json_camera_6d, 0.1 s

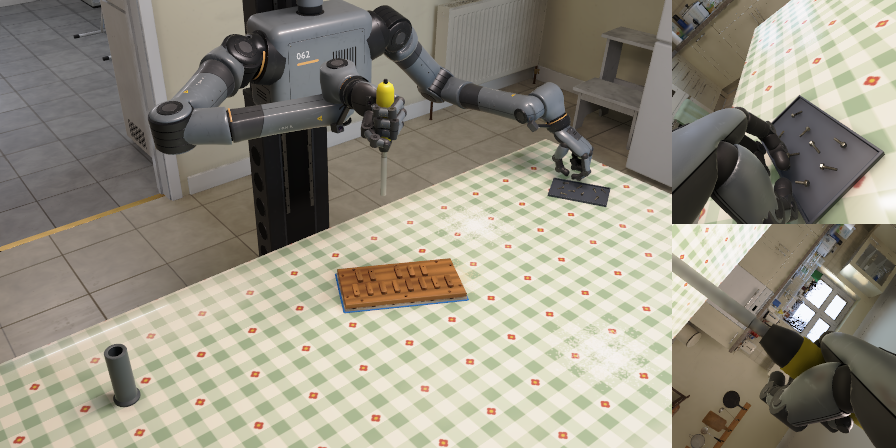R 79 -157 1246, -15 58 -80, 99 9 -12, 0, tips 38 57 105, 24 36 71, 6 36 70, -12 32 65. L 630 -127 1871, 1 84 54, -82 -30 48, 0, tips 17 -34 108, 25 -58 109, 6 -44 75, -13 -40 66. Base. Camera 950, -2 -84 -55
{"right": {"position": [0.079, -0.157, 1.246], "rotation": [-0.006, 0.813, 0.583, 0.989, 0.091, -0.118], "gripper": 0.000, "thumb": [0.038, 0.057, 0.105], "index": [0.024, 0.036, 0.071], "middle": [0.006, 0.036, 0.070], "ring": [-0.012, 0.032, 0.065]}, "left": {"position": [0.630, -0.127, 1.871], "rotation": [-0.566, 0.455, -0.687, -0.824, -0.298, 0.482], "gripper": 0.000, "thumb": [0.017, -0.034, 0.108], "index": [0.025, -0.058, 0.109], "middle": [0.006, -0.044, 0.075], "ring": [-0.013, -0.040, 0.066]}, "base": [0.000, 0.000, 0.000]}

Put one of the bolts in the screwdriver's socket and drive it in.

{"right": {"position": [0.122, -0.172, 1.265], "rotation": [-0.008, 0.809, 0.588, 0.997, 0.054, -0.060], "gripper": 0.000, "thumb": [0.037, 0.062, 0.103], "index": [0.025, 0.044, 0.057], "middle": [0.006, 0.046, 0.056], "ring": [-0.013, 0.043, 0.052]}, "left": {"position": [0.630, -0.127, 1.871], "rotation": [-0.567, 0.455, -0.687, -0.823, -0.298, 0.483], "gripper": 0.000, "thumb": [0.017, -0.035, 0.108], "index": [0.025, -0.058, 0.109], "middle": [0.006, -0.044, 0.075], "ring": [-0.013, -0.040, 0.066]}, "base": [0.000, 0.000, 0.000]}
